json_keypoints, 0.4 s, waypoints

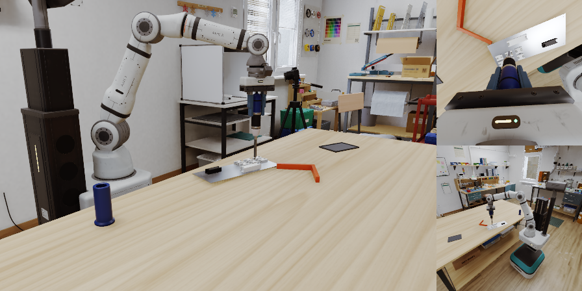R 355 -446 963, 0 0 -100, -87 49 0, 33. Base. Camera -617 -1092 1147, 74 62 -25, 64 -76 0
{"arm": {"points": [354.0, -445.9, 1082.6, 377.6, -458.5, 962.7, 331.6, -432.9, 962.5]}, "base": [0.0, 0.0, 0.000]}

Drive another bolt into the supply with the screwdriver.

{"arm": {"points": [282.3, -451.0, 1082.3, 291.3, -455.3, 962.3, 273.8, -445.6, 962.4]}, "base": [0.7, 0.0, 0.000]}
